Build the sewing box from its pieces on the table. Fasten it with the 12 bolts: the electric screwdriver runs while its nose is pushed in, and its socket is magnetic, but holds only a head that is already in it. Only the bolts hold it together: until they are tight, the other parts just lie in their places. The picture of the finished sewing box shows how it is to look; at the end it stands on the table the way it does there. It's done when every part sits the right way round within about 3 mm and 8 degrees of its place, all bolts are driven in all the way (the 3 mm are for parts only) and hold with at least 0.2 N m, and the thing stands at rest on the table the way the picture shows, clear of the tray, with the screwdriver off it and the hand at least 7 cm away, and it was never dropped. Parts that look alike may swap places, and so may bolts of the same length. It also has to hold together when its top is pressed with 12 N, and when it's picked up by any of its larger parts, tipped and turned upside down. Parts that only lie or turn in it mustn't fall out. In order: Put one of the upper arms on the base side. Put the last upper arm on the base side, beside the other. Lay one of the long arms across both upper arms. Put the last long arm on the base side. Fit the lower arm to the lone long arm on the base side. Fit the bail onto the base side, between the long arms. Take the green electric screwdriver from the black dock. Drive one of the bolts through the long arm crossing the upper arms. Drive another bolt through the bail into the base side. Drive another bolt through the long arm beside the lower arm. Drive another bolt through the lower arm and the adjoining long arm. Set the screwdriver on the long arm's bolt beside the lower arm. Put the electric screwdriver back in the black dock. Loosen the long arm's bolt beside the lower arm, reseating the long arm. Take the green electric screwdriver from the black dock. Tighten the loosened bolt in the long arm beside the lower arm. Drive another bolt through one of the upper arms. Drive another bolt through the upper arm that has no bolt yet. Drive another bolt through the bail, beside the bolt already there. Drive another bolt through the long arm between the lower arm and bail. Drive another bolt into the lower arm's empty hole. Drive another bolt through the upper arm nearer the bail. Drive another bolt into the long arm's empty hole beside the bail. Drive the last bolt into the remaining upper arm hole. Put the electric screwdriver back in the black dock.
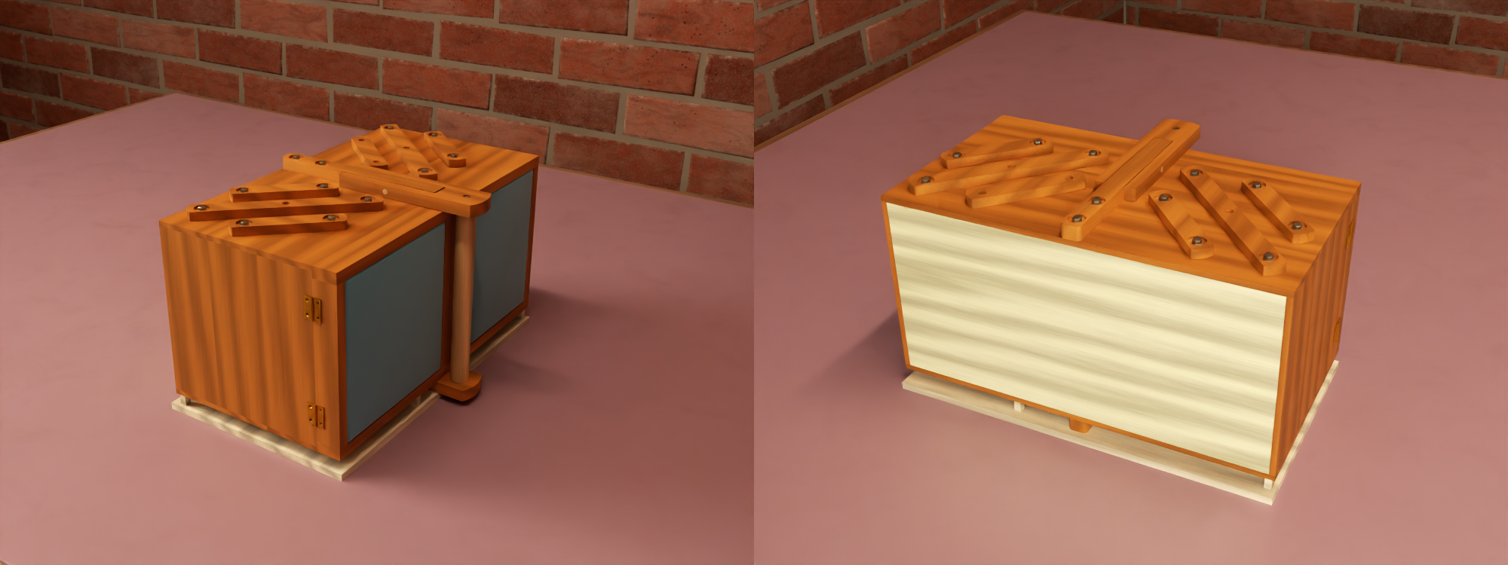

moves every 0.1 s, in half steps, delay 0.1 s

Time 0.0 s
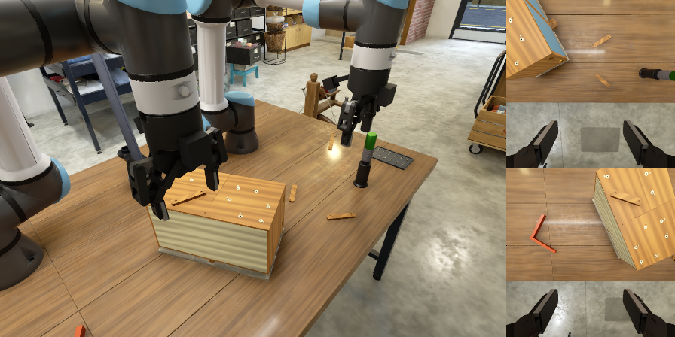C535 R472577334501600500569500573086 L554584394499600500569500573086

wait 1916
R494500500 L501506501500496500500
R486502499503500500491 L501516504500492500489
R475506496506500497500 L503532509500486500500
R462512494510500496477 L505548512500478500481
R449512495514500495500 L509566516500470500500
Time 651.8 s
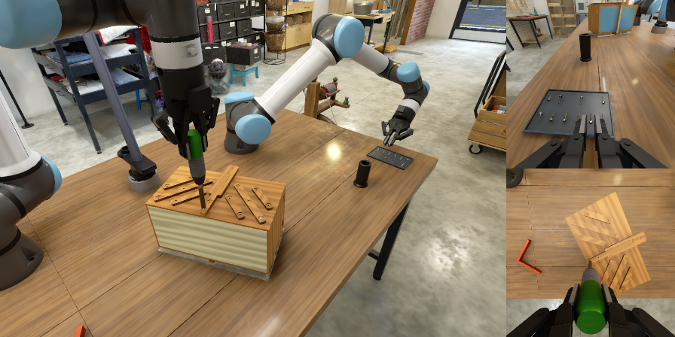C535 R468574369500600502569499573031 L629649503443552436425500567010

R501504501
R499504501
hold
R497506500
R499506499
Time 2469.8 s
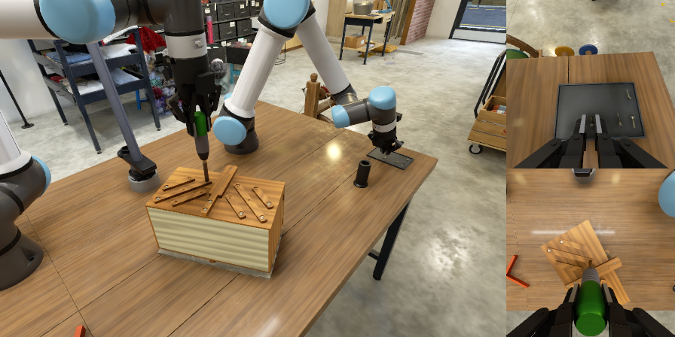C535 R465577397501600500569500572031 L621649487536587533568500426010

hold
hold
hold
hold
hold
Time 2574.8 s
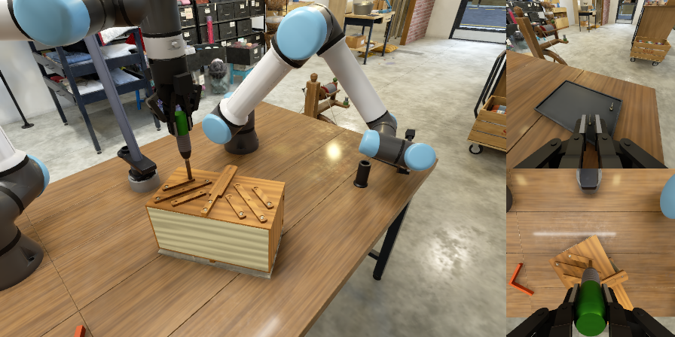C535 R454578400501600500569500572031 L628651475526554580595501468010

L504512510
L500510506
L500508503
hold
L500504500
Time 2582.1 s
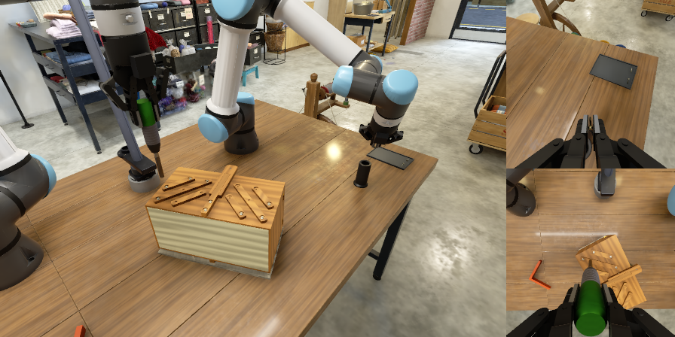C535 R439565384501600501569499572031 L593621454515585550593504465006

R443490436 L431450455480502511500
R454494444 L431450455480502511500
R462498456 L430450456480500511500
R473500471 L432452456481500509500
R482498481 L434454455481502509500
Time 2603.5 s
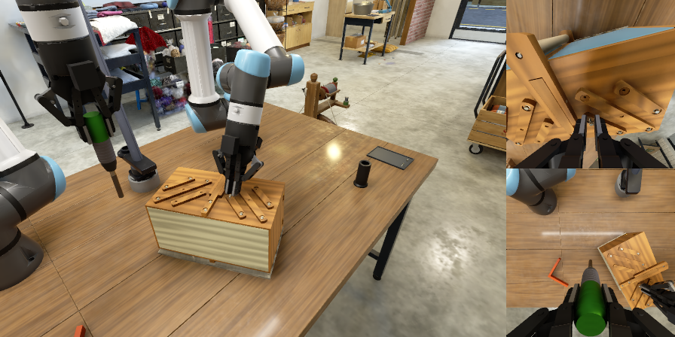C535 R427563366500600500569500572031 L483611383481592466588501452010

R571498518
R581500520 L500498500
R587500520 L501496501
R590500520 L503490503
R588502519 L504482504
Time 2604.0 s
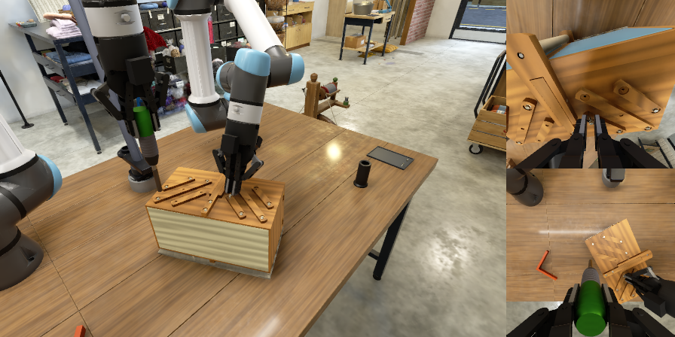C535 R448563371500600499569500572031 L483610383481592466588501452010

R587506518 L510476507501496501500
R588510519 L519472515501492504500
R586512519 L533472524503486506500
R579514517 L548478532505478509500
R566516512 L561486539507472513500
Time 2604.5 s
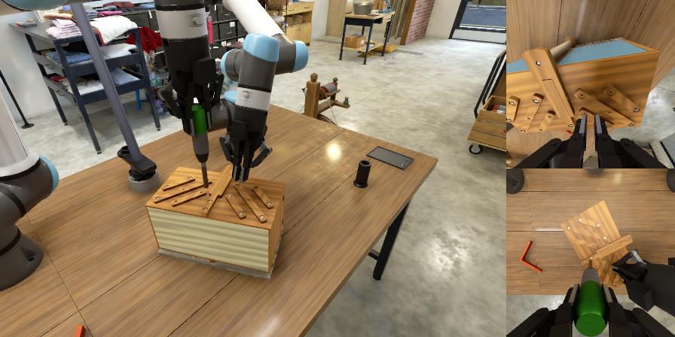C535 R472566376500600500569500572031 L489603387481592466592504460010

R552520509 L570496547508468517500
R535520506 L575498548508466517500
R520520504 L576498547508464517500
R508514503 L577500548509464516500
R504510502 L579500550509464516500
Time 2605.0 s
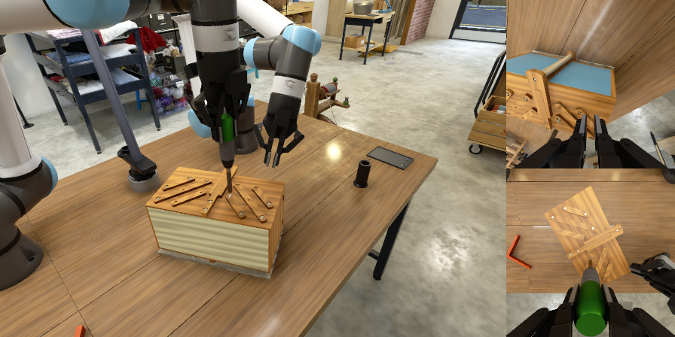C535 R482571378500600500569500572031 L509602400477591465597521492010

R501506501 L577500548508466517500
L579502547509466519500
L580502546511464517500
L582502547511464517500
L579500547509466519500
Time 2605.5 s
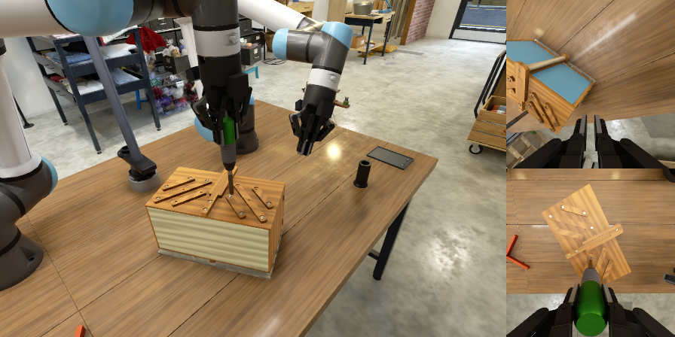C535 R483572379501600500569500572031 L533602414474589463588538529010

L579500547509466519500
L577500548509466519500
L576500550509466519500
L575504548508466520500
L576510547509466522500
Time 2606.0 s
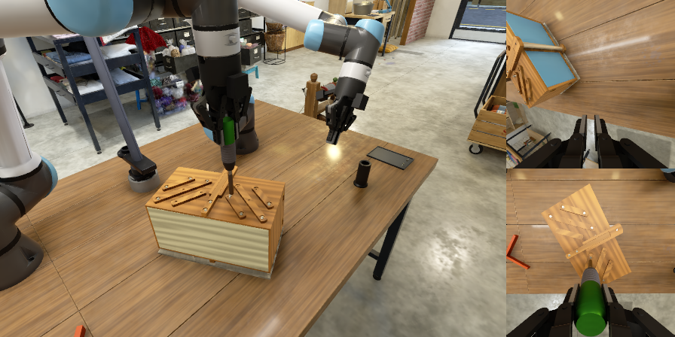C535 R483573379501600500569500572031 L552601426470587461567548556010

L575518545509468522500
L575524545509468522500
L573532547509466522500
L572536545509468522500
L569538542510468523500
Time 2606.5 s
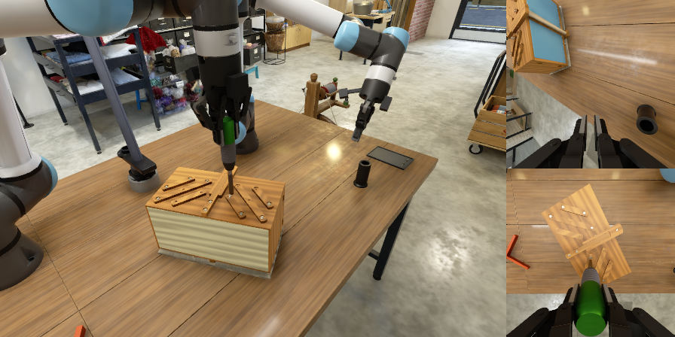C535 R483572379501600500569500572031 L575609441464583457531554578010

L571536541509468524500
L572538542509468524500
L570542544509470524500
L568544544509470524500
L566542542509470527500
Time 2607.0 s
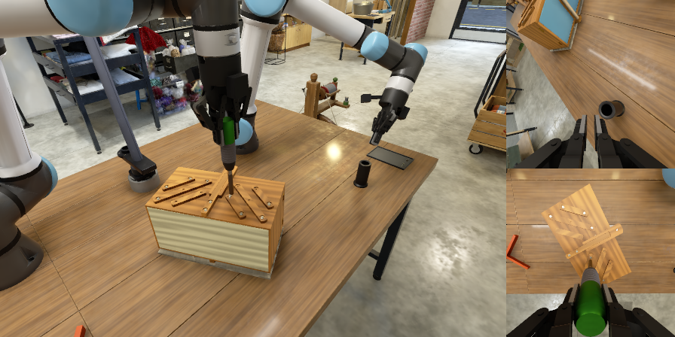C535 R483573379501600500569500572031 L592618451459578453497550586010

L569542542509470527500
L569540545509472530500
L570538547509472530500
L572538542509472530500
L572538542510474532500
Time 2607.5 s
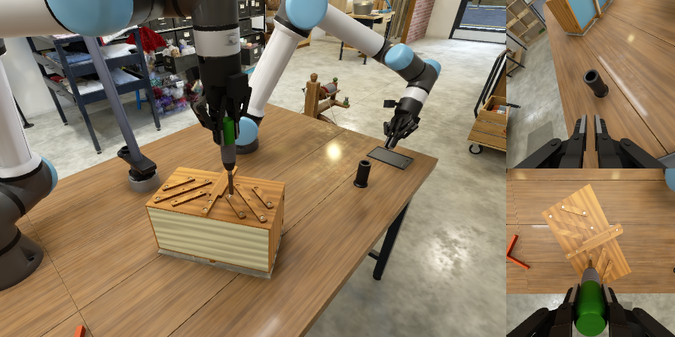C535 R483573379501600500569500572031 L612629463452570447461537584010

L569538545509476533500
L568538544509476533500
L569540542507476534500
L562540535507480531500
L550540527506484527500
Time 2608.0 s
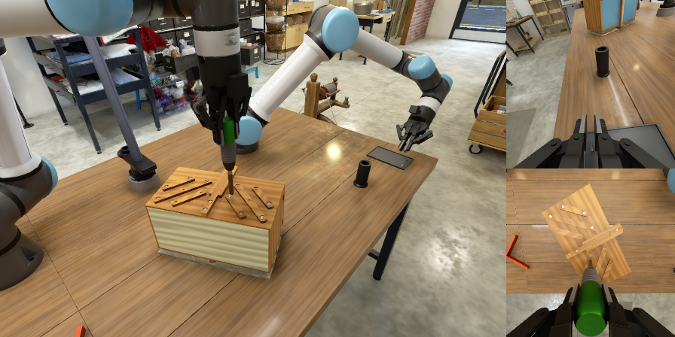C535 R483573378501600500569500572031 L631640475444558441434512574010

L536536518505488520500
R500498500 L519534509501492513500
L508524503501494507500
L501518499
L500506497
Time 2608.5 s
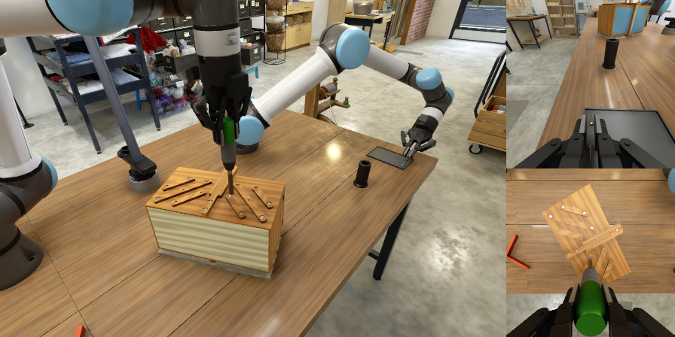C535 R483572379501600500569500572031 L638649478442552438427499568010

L499504499
hold
hold
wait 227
R497502503
R497504506
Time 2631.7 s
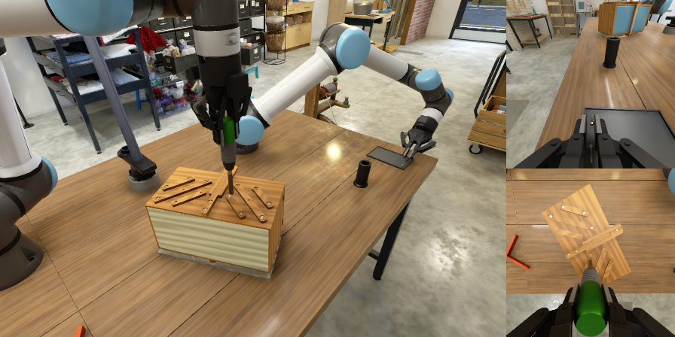C535 R483573379501600500569500572031 L638649478442553438427500568010

R495506507
R497508506
R500506503
R501504501
R500502500
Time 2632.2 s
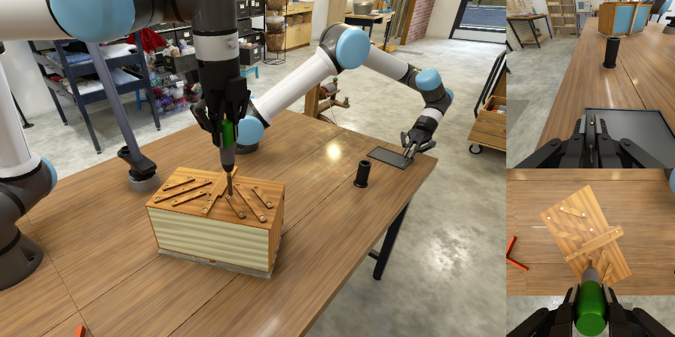C535 R482575380501600500569500572031 L638649478442553438427500568010

R499504501
hold
R497504500
R496504501
hold
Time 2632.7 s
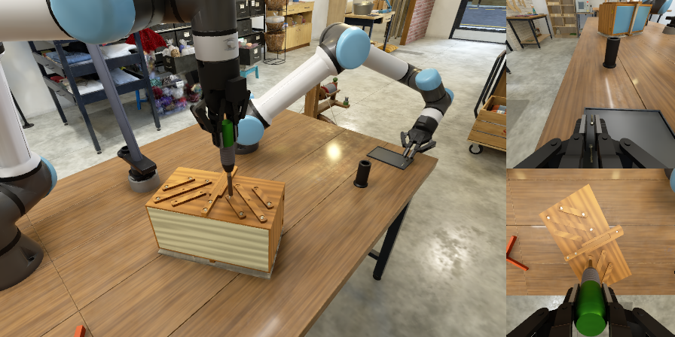C535 R482575380501600500569499572031 L638649478442553438427500568010

hold
hold
R497502500
hold
hold
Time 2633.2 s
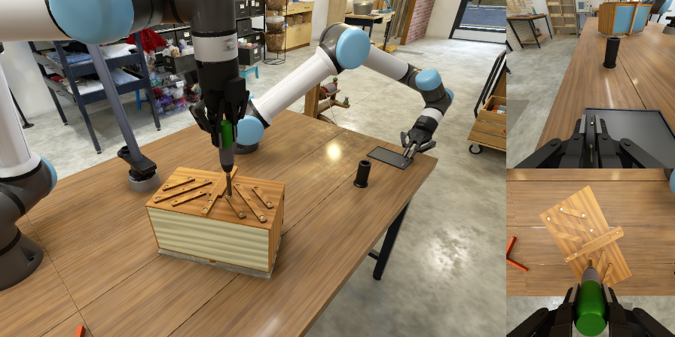C535 R481575380501600500569499572031 L638649478442553438427500568010

hold
hold
hold
hold
R501502499
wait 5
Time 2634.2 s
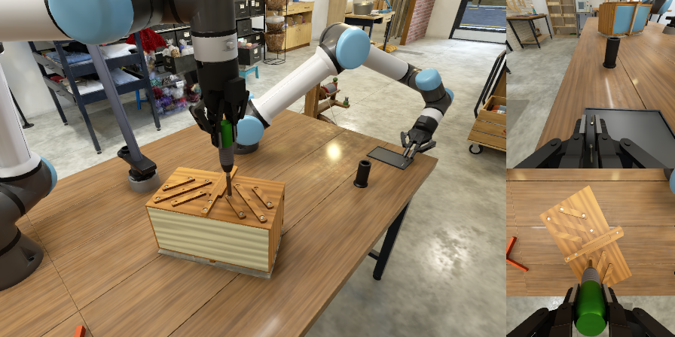C535 R481575380501600500569499572031 L638649478442553438427500568010

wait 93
R499500499
R499498499
R500496500
R500492500
R501492499
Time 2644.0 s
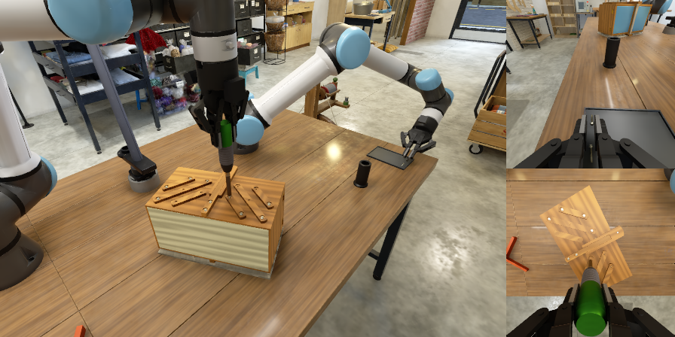C535 R481575380501600500569500572031 L638649478442553438427500568010

R504492496
R506494495
R506494495
hold
hold
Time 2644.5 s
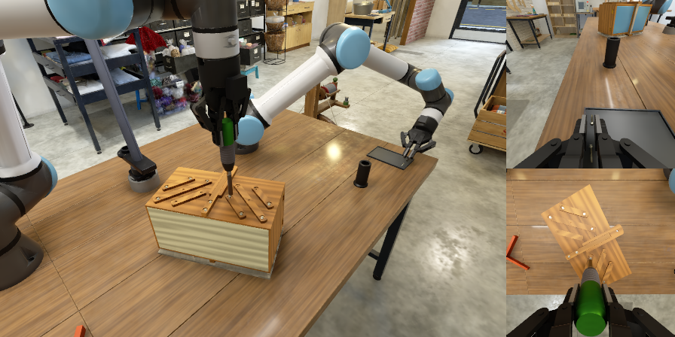C535 R482573379501600500569500572031 L638649478442553438427500568010

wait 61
R499500501
R497502503
R495504507
R495504507
R497504503
R497504500
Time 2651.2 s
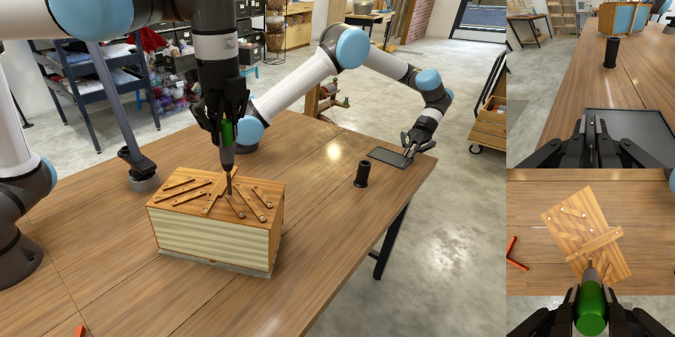C535 R482574380501600500569500572031 L638649478442553438427500568010

R499504499
R500504500
hold
R500506500
hold
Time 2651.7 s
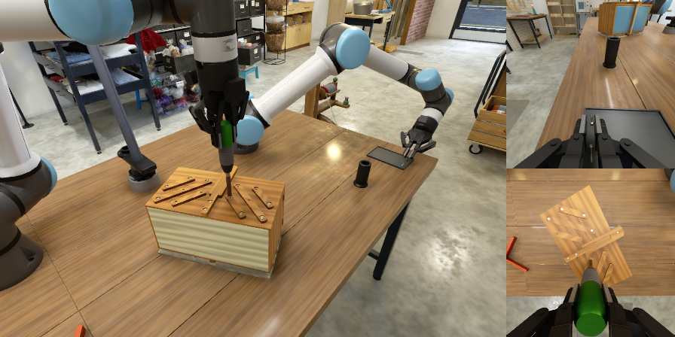C535 R481575380501600500569500572031 L638649478442553438427500568010

R500506500
R500506500
hold
R500506500
R500508500
hold
R500508500
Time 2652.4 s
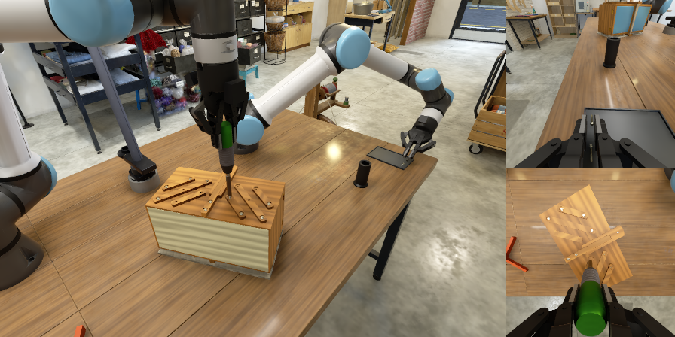C535 R481576380501600500569500572031 L638649478442553438427500568010

hold
R500508500
hold
R500508500
hold
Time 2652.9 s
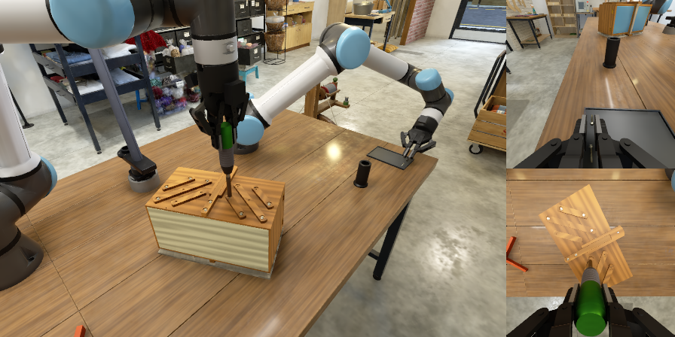C535 R481576380501600500569500572031 L638649478442553438427500568010

hold
hold
hold
hold
hold
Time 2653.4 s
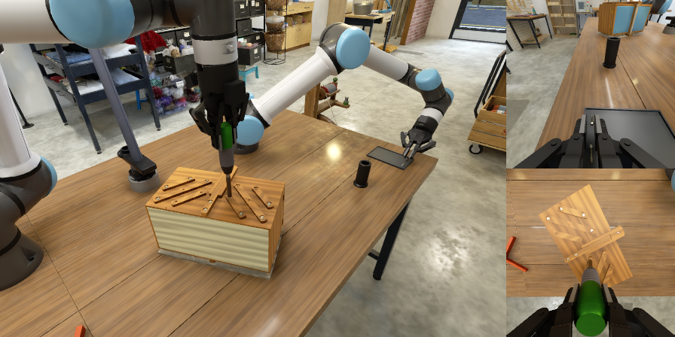C535 R481576380501600500569500572031 L638649478442553438427500568010

hold
hold
hold
hold
hold
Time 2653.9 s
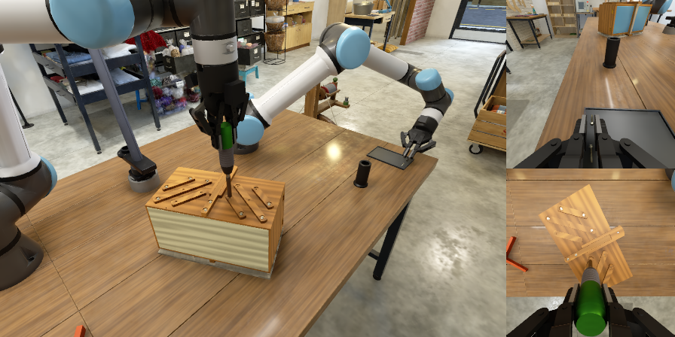C535 R481576380501600500569500572031 L638649478442553438427500568010

hold
hold
hold
hold
hold
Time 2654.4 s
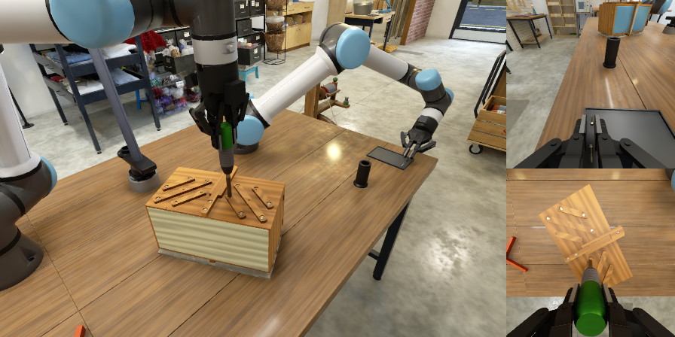C535 R481576380501600500569500572031 L638649478442553438427500568010

R500506500
hold
hold
R500506500
hold
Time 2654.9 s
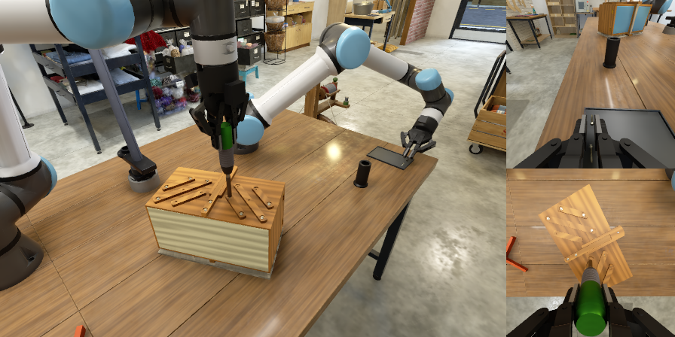C535 R481576380501600500569500572031 L638649478442553438427500568010

hold
hold
R500506500
R500508500
hold
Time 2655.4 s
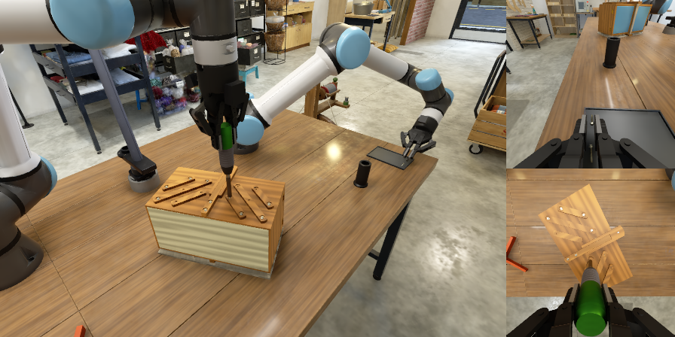C535 R481576380501600500569500572031 L638649478442553438427500568010

hold
hold
hold
hold
hold
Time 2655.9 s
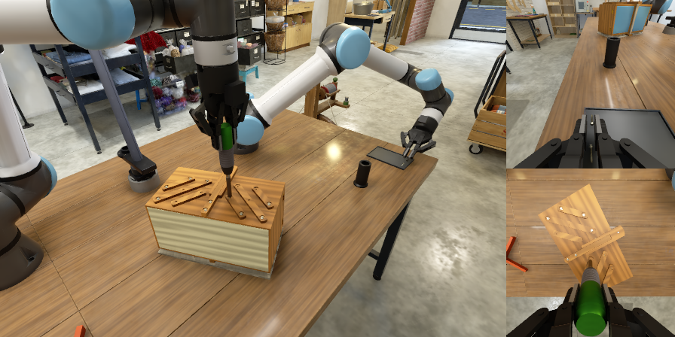C535 R481576380501600500569500572031 L638649478442553438427500568010

hold
hold
hold
hold
hold
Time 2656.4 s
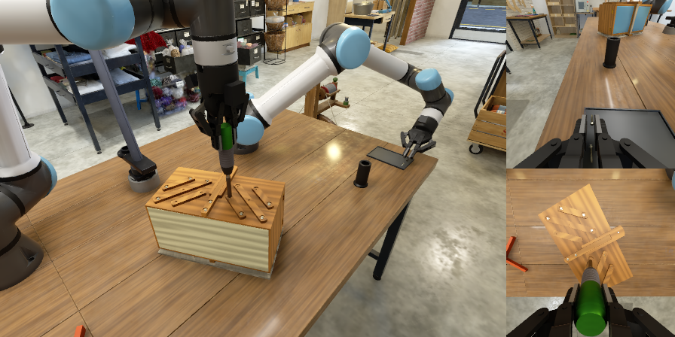C535 R481576380501600500569500572031 L638649478442553438427500568010

hold
hold
hold
hold
hold
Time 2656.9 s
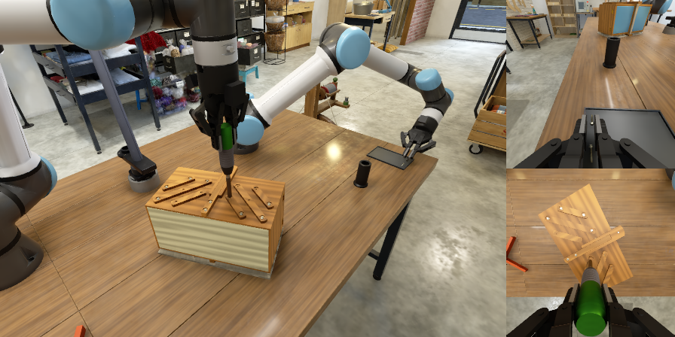C535 R481577380501600500569500572031 L638649478442553438427500568010

hold
hold
hold
R500508500
hold
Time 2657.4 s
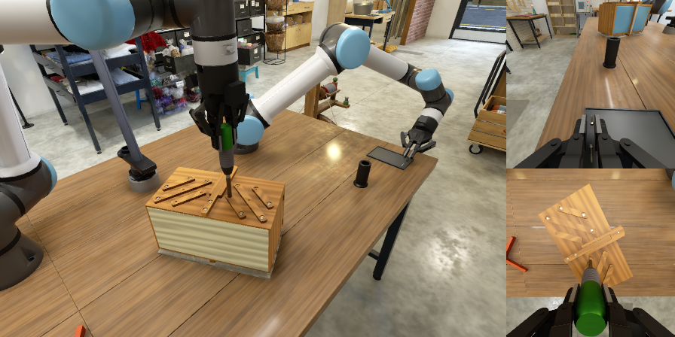C535 R481577380501600500569500572031 L638649478442553438427500568010

hold
hold
R500508500
hold
R500508500
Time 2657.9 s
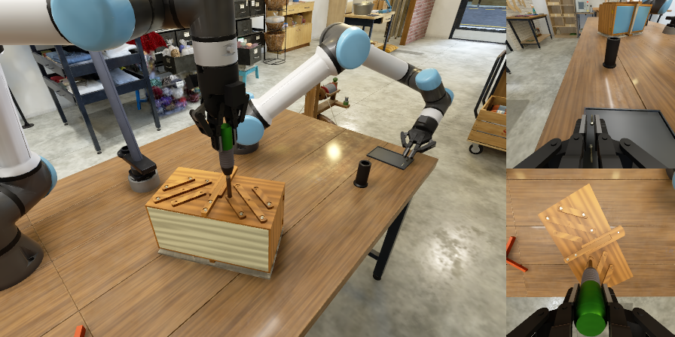C535 R481577380501600500569500572031 L638649478442553438427500568010

R499508499
hold
hold
R500508500
hold
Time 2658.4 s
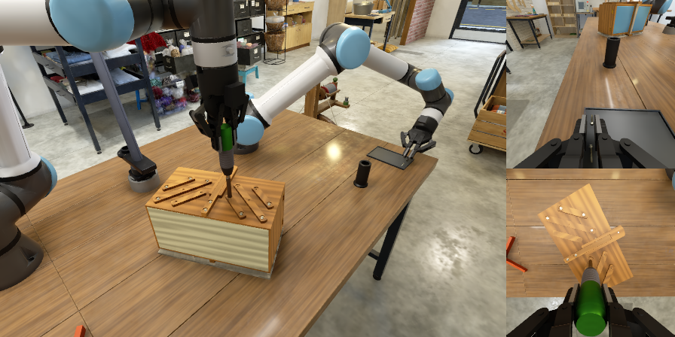C535 R481577380501600500569499572031 L638649478442553438427500568010

hold
hold
R500508500
hold
R500508500
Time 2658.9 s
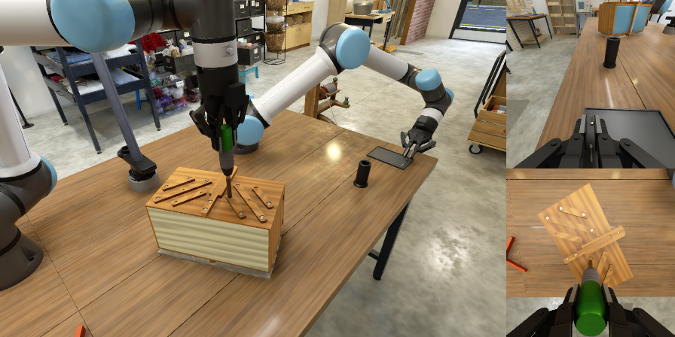C535 R481577380501600500569500572031 L638649478442553438427500568010

hold
hold
hold
hold
hold
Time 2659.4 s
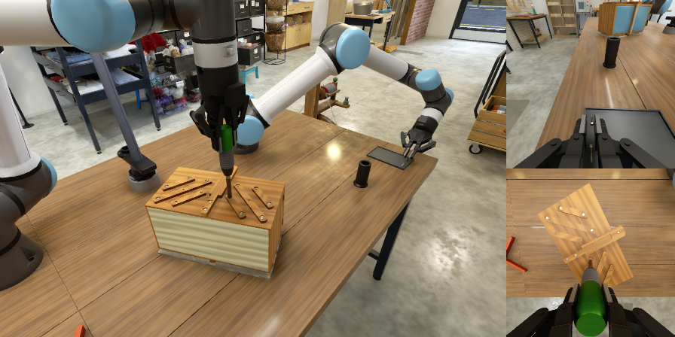C535 R481577380501600500569500572031 L638649478442553438427500568010

hold
R499508501
hold
R500508500
hold
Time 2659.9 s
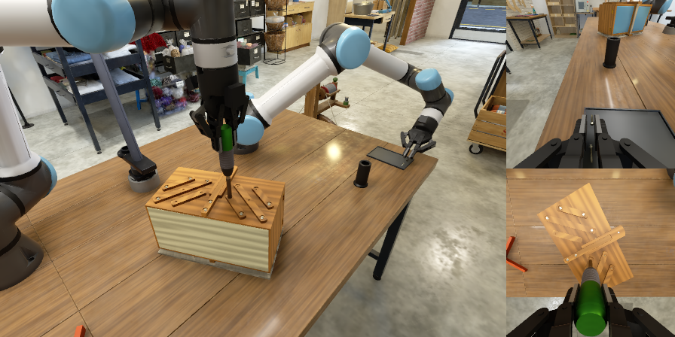C535 R481577380501600500569500572031 L638649478442553438427500568010

hold
hold
hold
hold
hold
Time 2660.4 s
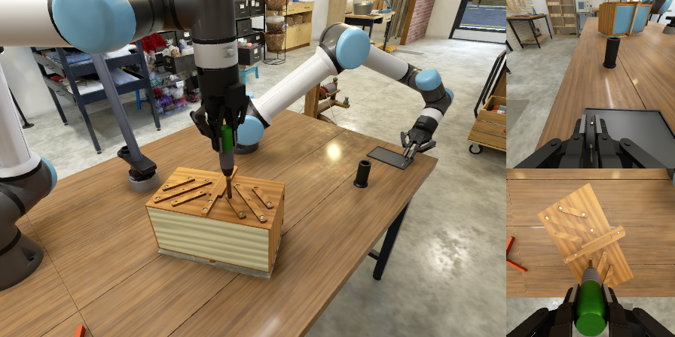C535 R481578380501600500569500573031 L638649478442553438427500568010

R499508501
hold
R500508500
hold
hold
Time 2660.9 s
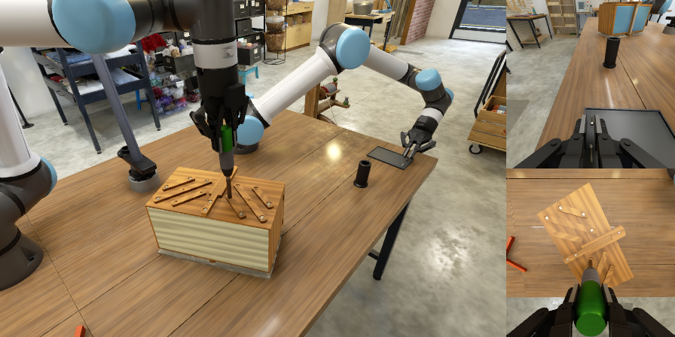C535 R481578380501600500569500573031 L638649478442553438427500568010

hold
hold
hold
R500508500
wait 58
L499502499
L494504497
L492508494
L486512491500498500500
L488512492
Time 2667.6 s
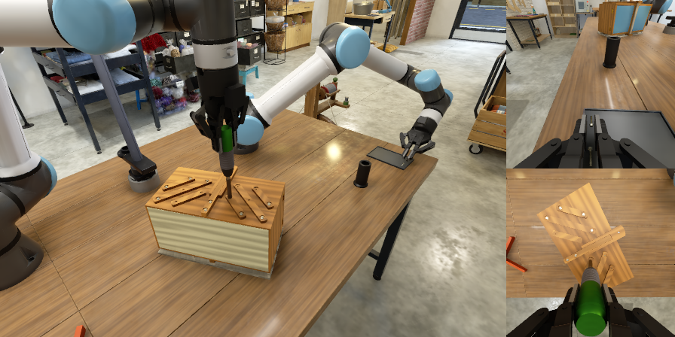C535 R481578380501600500569500572031 L637650477442553438427500568010

L493510495
L496508498500498500500
L496506501500494500500
L496502501500492500500
L496500501500490500500
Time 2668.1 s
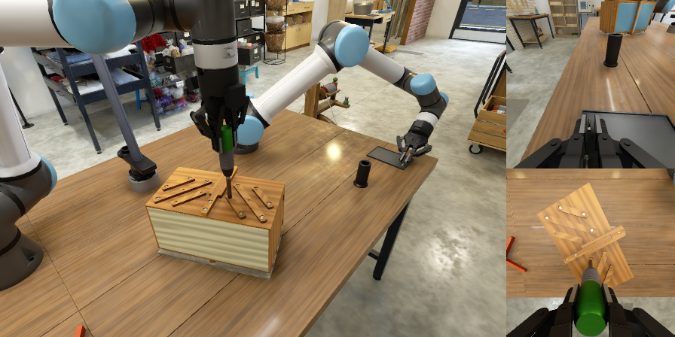C535 R481578380501600500569500572031 L635653477443552436425500566010

L497500503500488500500
R500508500 L498500504499488499500
L499504501500490500500
L497506500
L500504500
